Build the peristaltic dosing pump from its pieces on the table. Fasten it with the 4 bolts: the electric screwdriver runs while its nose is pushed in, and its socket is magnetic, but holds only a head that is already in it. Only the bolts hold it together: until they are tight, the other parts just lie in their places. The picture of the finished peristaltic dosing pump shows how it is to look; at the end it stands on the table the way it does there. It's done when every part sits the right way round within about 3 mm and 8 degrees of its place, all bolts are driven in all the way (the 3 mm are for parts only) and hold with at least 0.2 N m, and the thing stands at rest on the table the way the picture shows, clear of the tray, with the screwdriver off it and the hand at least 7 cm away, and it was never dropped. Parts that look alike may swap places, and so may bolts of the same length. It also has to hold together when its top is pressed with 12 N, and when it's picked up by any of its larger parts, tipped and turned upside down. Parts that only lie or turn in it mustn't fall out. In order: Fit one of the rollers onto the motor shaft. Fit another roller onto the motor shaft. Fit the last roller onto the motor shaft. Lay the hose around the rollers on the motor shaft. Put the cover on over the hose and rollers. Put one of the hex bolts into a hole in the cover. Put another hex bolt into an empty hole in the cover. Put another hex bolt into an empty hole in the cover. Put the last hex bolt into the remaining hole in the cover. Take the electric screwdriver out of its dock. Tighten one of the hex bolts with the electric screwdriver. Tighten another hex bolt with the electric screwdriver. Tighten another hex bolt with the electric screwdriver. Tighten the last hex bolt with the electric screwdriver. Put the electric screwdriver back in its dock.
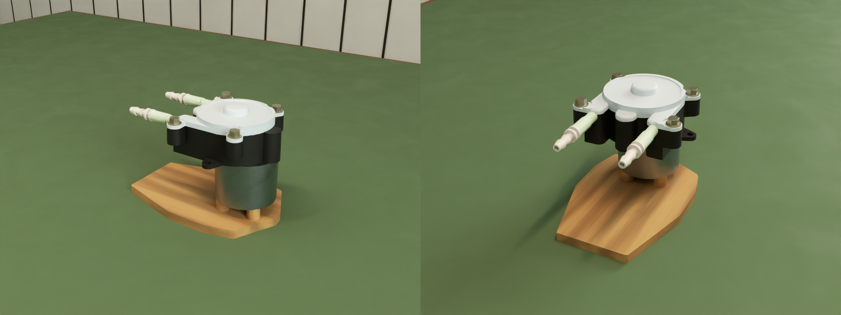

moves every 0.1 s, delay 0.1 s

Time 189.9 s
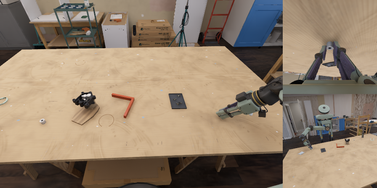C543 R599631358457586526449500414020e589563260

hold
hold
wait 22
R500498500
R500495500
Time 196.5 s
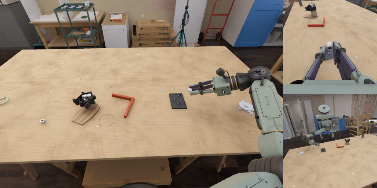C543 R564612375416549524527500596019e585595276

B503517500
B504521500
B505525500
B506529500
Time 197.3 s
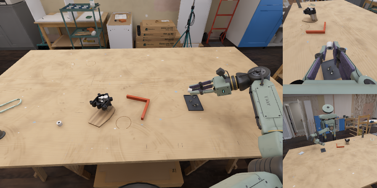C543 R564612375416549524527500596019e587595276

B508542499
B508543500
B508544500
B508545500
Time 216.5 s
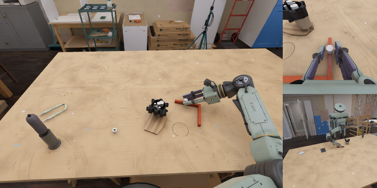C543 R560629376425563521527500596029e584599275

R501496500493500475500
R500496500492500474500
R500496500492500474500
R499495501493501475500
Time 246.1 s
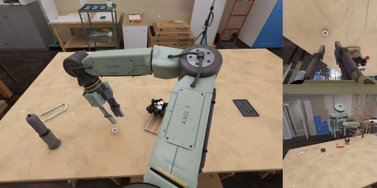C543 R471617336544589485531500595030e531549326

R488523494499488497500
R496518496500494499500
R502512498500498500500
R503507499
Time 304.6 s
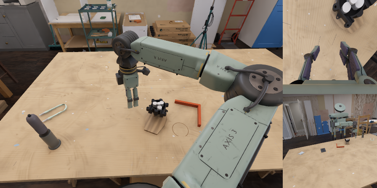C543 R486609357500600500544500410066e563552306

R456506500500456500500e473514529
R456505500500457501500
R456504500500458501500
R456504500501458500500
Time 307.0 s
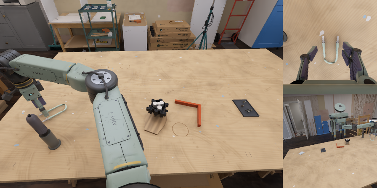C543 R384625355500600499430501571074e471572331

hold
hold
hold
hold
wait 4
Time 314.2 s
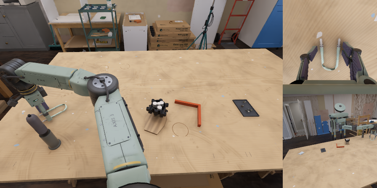C543 R384633355500600500430500571074e471575331

hold
hold
R500500500500499500478
hold
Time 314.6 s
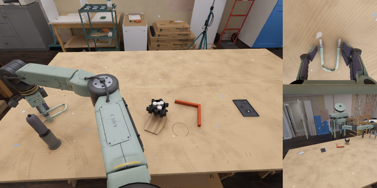C543 R384634355500600500430500571074e471576331

hold
hold
hold
hold
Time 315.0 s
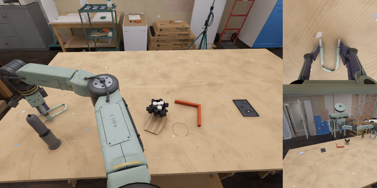C543 R384634355499600500429500570062e471576331

hold
hold
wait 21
R500498500
R500494501
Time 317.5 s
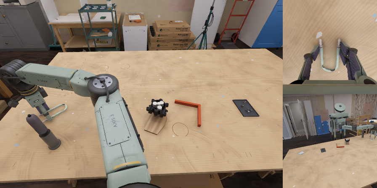C543 R384634355500600500429500570061e471576331

R501487501500501500500
R503482500499501500500
R509475500498502501500
R516470500498503502500
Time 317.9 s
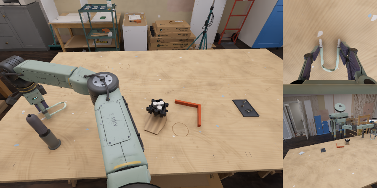C543 R385628355499600499430500571061e473572331

R524467500497504504500
R531467499496505505500
R538468499495506505500
R541468499494507505500
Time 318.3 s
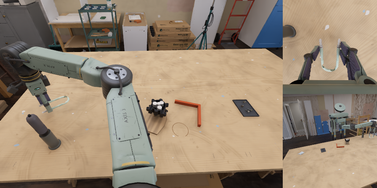C543 R394616355494600496434499575061e484568334

R543471499494507505500e548499503
R544474499495507506500
R547477499495508506500
R546481499494508506500
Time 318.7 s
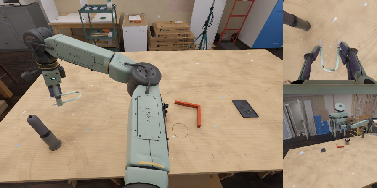C543 R415603355483598490443499582061e511568335

R546481499494507507500
R547480499495507507500
R548480500495508508500
R547484500495508508500
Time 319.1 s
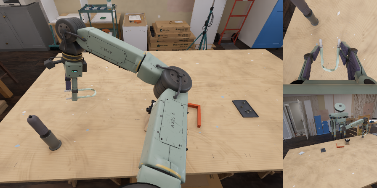C543 R432595355473595486452499588061e527570332

R549485500496508508500
R548486499496508508500
R549487500496509508500
R549489501496508508500
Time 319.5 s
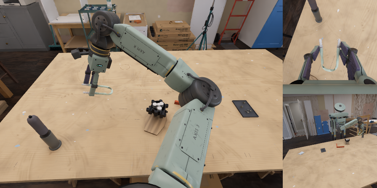C543 R455588355458590485465499593061e551576321

R550492501496508508500
R549494500497508509500
R550495500498508509500
R552496500498508509500
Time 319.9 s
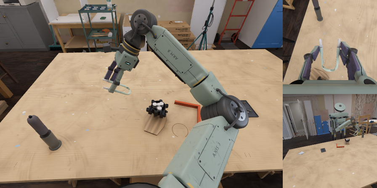C543 R477584355445582487477500597061e566585309

R550499500498508508500
R551501501498509509500
R550503500499509509500e523515465
R551506500499508509500e522512463
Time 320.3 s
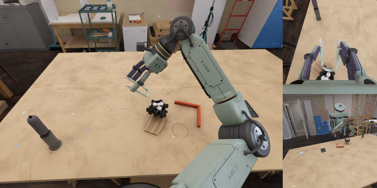C543 R496584356434575492488500599061e574591299

R550507500499508509500
R550508500500508509500
R549512499500508508500
R548515499500508508500
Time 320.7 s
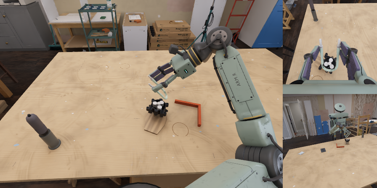C543 R517585356424565500500500600061e582597284

R546517499500508508500
R546518501501508508500
R545521501501508508500
R543524501501508507500
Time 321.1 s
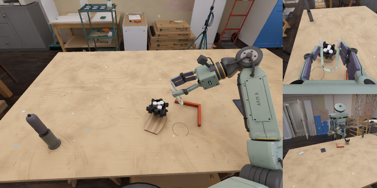C543 R538592356417555510512500599061e583607274

R539526500501507506500
R534527500502506505500
R525524500501504504500
R517520501500503502500
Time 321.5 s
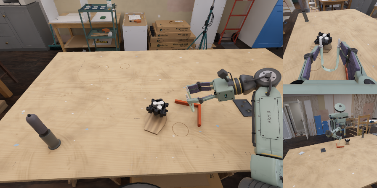C543 R556604357413545521523500597061e581616266

R508515501500501501500
R503509500
R500505500
hold
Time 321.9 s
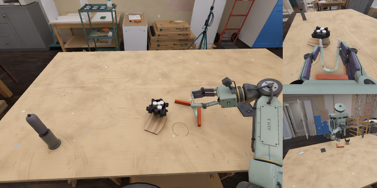C543 R560610357413543522525500597061e581618266

hold
hold
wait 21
R500500500500500500507
R501501500500501500500
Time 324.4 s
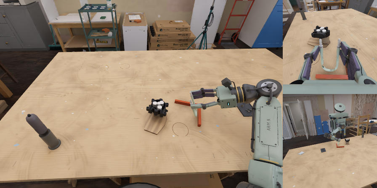C543 R560610357413543522525500597061e581618266

R501503500
R502505500
R505506500500501500500e501498496
R509505498
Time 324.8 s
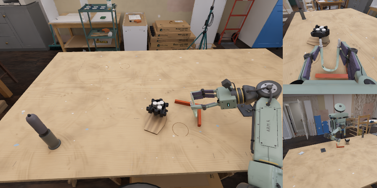C543 R560611357413543523526500597062e581619266

R514502496e506490493
R518499495
R522498494e507485495
R523499493e508482494
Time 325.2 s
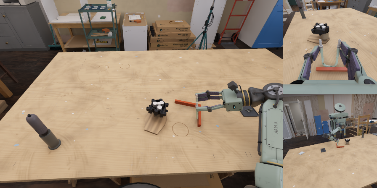C543 R568612355413543524526500596062e583614263

R523501492
R524504493e506485497
R523507495e506484497
R521512495
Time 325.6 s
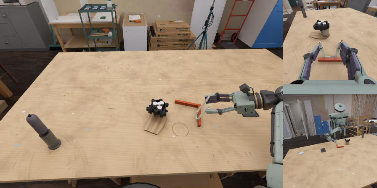C543 R578613352413542524526500596062e586607262

R517515496
R512516497e500498500
R508517497
R504515498
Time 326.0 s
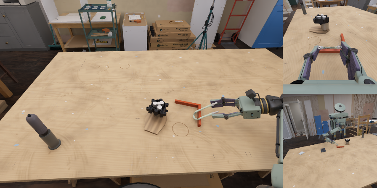C543 R584619351413543524527500596062e586606262

R501514499500500499500
R498512501
R496511502
R494510502
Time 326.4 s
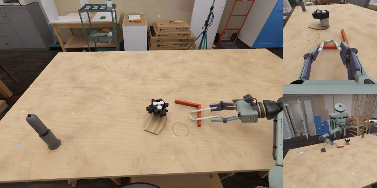C543 R584625351413543524527500596062e586608262

R493509502
R492508502
R493507502
R496504501
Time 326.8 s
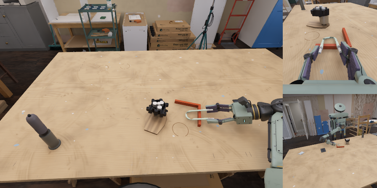C543 R581628351413544524527500596062e585611261

R498502501
hold
hold
hold
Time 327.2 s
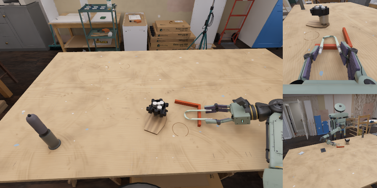C543 R580629352413544524527500596062e585612261

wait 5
R500501500500500500516
hold
hold
hold
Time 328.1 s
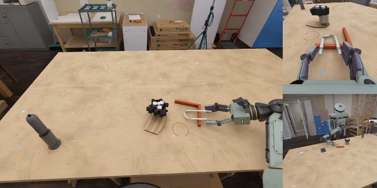C543 R580629352413544524527500596078e584612261

R500499500500500499500
R500498500499500497500
R500497500498500493500
R500496500496500488500
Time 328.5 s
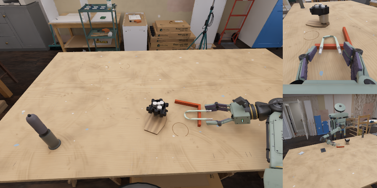C543 R580629352416548523527500596078e585610260

R500495500495500483500
R500494500494500479500
R500494500494500477500
R499494500494500477500
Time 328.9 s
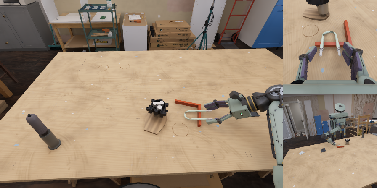C543 R580627352430569519526500596078e587604259

R498494500493500477500
R498494501493500478500
R497494501494500477500
R496495501494500477500
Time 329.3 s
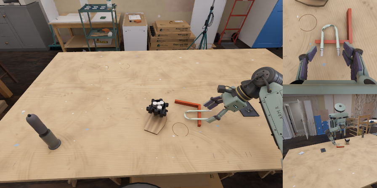C543 R579624352462592511527500596078e590590258

R495496501493500478500
R495496502493500477500
R494497501493500477500
R493498501494500478500e496465516
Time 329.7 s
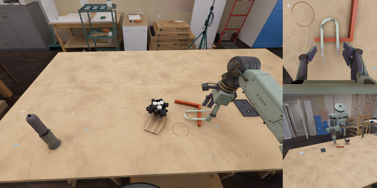C543 R577623353491600503527500596078e591581262

R493498502494500479500e494460518
R494498502494500481500
R496499502496500485500
R497500502497500489500e493483512
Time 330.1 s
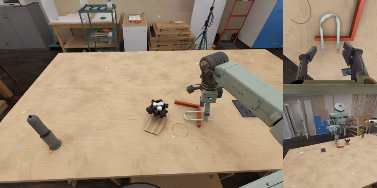C543 R574624353523597494527500596078e587566271

R498499501498500494500
hold
hold
hold
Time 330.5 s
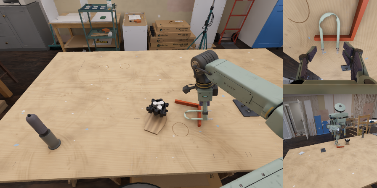C543 R573622353528596492527500596078e586562273

hold
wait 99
R500501500500499499494
R501502500499499498500
R502503500499498498500
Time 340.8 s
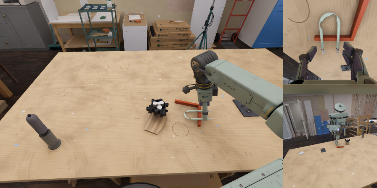C543 R573622353529596492526500597076e586562273

R504505500499498498500
R505507499
R503507499
R502506499
